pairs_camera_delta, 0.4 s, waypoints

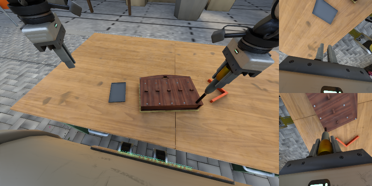R 282 -45 332, 0 57 82, 20 -80 56, 34. L -238 -105 321, -1 58 82, 32 77 -55, 14. Base. Head 11 55. Camera 1231, 0 -58 -82

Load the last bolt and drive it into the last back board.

R: position x=+1 y=+3 z=+4 rotation rx=-0.2 ry=+0.1 rz=-0.1 grip=-9 | L: position x=+0 y=+0 z=+1 rotation rx=-0.1 ry=+0.0 rz=+0.0 | base forward=+0 left=+0 turn_left=+0.0
